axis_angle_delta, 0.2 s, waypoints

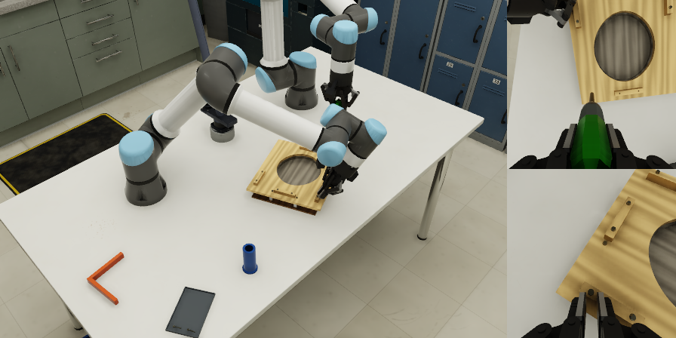R 569 -36 83, -32 -40 -86, -80 61 2, 11. L 457 154 273, 2 -2 -100, -97 -26 -1, 30. Camera 1286 -1002 1202, -56 51 -65, 69 72 -3

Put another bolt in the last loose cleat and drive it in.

right position: -0.1 -0.3 1.5; rotation: 0.49 -0.87 -0.03 0.4; gripper: 2.6
left position: 0.0 0.0 0.1; rotation: -0.90 0.43 0.07 0.1; gripper: 1.8
